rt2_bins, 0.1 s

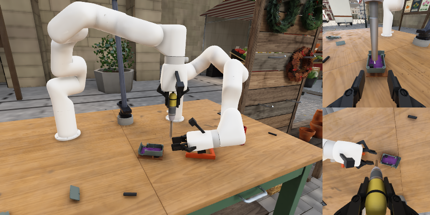R 444 98 265, 0 1 -100, -24 -97 0, 31. L 457 125 70, -48 -85 -23, -87 50 0, 49. Camera 1054 -230 480, -86 39 -33, 41 91 3

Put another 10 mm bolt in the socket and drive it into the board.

0 125 120 127 129 127 123 255 124 120 123 132 125 129 39
